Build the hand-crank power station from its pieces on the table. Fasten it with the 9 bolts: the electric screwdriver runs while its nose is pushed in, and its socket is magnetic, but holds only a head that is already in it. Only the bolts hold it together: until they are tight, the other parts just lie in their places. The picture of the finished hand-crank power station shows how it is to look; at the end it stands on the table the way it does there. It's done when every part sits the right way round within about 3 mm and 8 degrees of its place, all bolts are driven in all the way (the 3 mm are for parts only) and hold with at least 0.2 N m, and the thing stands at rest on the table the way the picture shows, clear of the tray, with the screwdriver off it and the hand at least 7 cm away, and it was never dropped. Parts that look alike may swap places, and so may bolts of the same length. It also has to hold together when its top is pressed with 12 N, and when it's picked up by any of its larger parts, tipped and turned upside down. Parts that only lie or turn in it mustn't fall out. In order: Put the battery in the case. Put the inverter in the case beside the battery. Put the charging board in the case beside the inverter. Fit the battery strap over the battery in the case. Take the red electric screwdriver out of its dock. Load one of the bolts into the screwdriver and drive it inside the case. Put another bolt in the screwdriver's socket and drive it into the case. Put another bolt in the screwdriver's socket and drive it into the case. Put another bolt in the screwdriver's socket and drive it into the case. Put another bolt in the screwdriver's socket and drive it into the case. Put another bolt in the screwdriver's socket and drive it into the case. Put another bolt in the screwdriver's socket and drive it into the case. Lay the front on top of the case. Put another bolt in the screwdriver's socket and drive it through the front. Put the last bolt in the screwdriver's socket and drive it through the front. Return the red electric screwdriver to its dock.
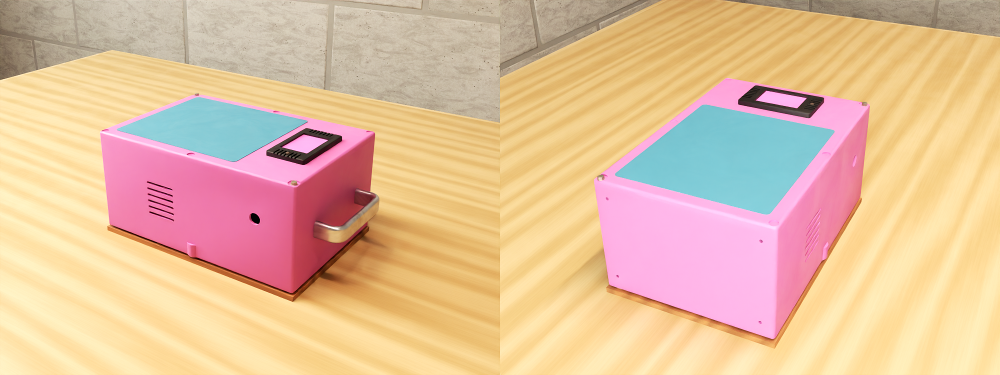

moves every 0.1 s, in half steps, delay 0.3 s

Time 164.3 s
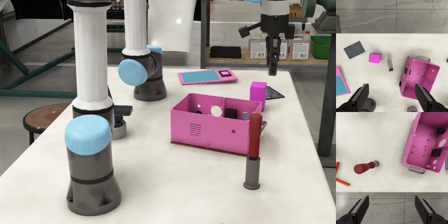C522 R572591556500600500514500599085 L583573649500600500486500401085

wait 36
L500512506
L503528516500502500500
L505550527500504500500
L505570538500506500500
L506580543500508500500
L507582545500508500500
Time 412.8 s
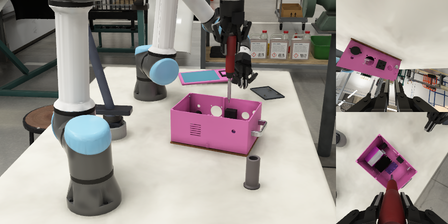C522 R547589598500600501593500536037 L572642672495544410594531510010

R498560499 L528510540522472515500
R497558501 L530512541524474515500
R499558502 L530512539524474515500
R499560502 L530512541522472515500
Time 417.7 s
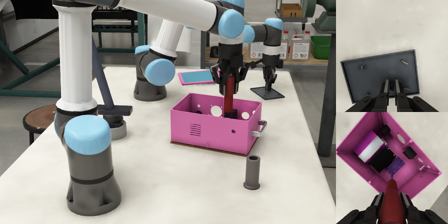C522 R547620594500600500593500537037 L609665729498600500487500599010

hold
L500500500500500500495
L500500500500500500495
hold
hold
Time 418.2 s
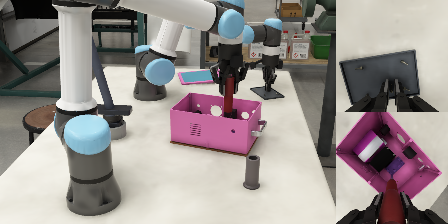C522 R547620594500600500593500537037 L609666729499600500487500599009

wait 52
R500500500
R500496500
R500494500
R501494498
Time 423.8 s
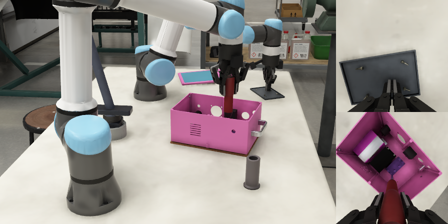C522 R547620594500600500593500537037 L609666729498600500487500599002

hold
R500500500
R500502500
R500504500
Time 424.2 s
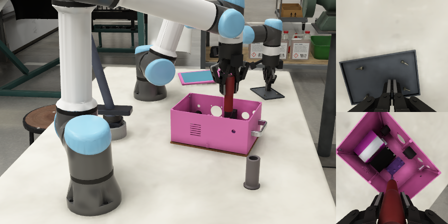C522 R547619594500600500593500537037 L609666729498600500487500599002

R500504500
R500506500
hold
hold
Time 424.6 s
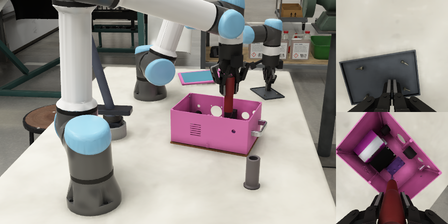C522 R547620594500600500593500537037 L609666729498600500487500599002

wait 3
R500500500
R500496500
R500494500
R502494501
hold
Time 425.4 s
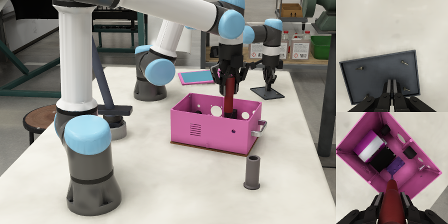C522 R547620594500600500593500537037 L609666729498600500487500599002

R500500500
R500502500
R500504500
R500504500
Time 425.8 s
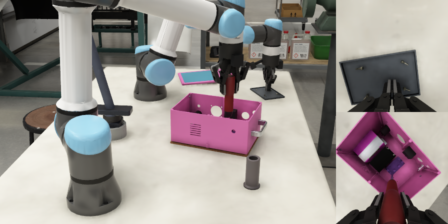C522 R547619594500600500593500537037 L609666729498600500487500599002

R500504500
R500502500
hold
hold
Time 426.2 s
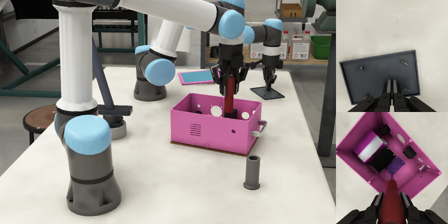C522 R547620594500600500593500537037 L609666729498600500487500599002

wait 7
R499500502
R499502502
hold
R500500500
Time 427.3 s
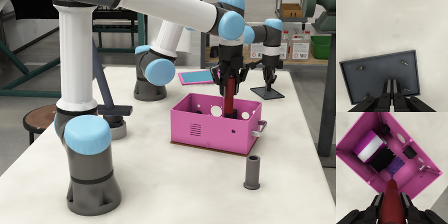C522 R547621594500600500593500537037 L609666729498600500487500599002

R500502500
hold
R500500500
hold
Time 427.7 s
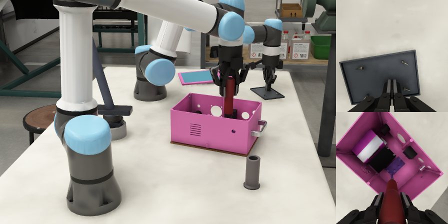C522 R547621594500600500593500537037 L609666729498600500487500599002

hold
R500500500
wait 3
L501498498
R500506500 L498480495496502499500
R500512500 L493460489495506496500
R500512500 L485458477488514491500
L478468462483522489500
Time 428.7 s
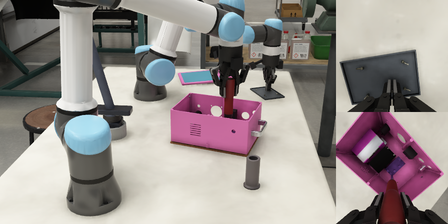C522 R547622594500600500593500537037 L608664728499600499487501599002

L474478456480524486500
L472486454478526483500
R500508500 L474490456478526483500
L472490455478526485500
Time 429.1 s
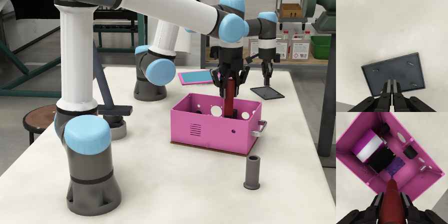C522 R547622594500600500593501537037 L604656721506599488502512599002

L472490455478526485500
L472490454478528485500
L472490454478528485500
R500508500 L472490455478526485500
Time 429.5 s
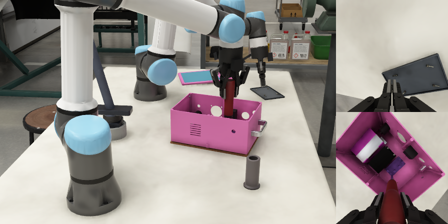C522 R547623594500600500593501537037 L598654711514595471524525594002

L472488455477526483500
L472488455476526485500
L470490455478528485500
L472490455478526485500
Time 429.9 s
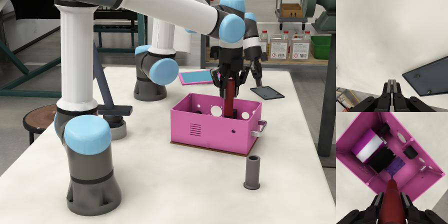C522 R547623594499600500593501537037 L592652701517587453546535582002

L470488455478526485500
R500508500 L470488455478526485500
L470488455478528485500
L472490455478528485500
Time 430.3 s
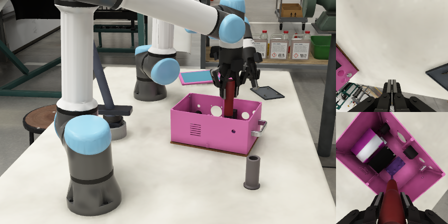C522 R547623594499600500593501537037 L585649691516576437565540564002

L472490455478528485500
L470490455478526485500
R500508500 L468488454478528485500
L469488457478528485500
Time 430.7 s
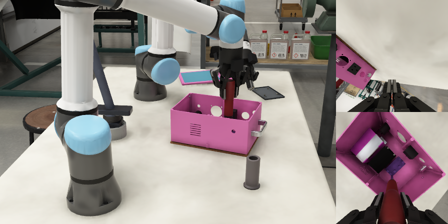C522 R547623594499600500593501537037 L579647681510563423581540543002

L469488457478528485500
L471488457478526485500
L470490455478528485500
R500508500 L469490457478528485500
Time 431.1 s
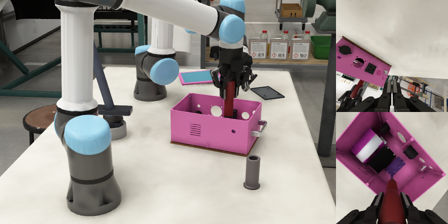C522 R547623594499600500593501537037 L572644671500549413592534519002

L471488457478528485500
L469488457478528485500
L467490456480528486500
L468490458480526486500
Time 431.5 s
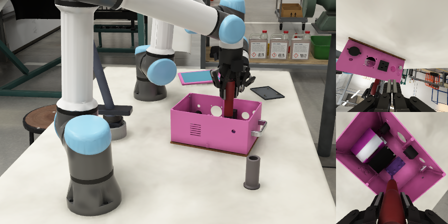C522 R547623594499600500593501537037 L566642661487536408597523495002

R500508500 L470490459478526485500
L472490462480526486500
L476492468483522489500
L484494475488516493500
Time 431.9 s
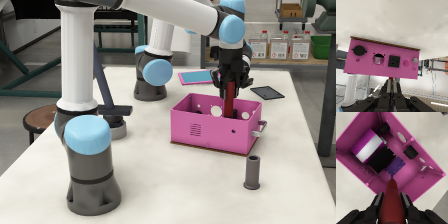C522 R547623594499600500593501537037 L559639651472524407596509474002

R500508500 L490496486493510495500
hold
hold
hold
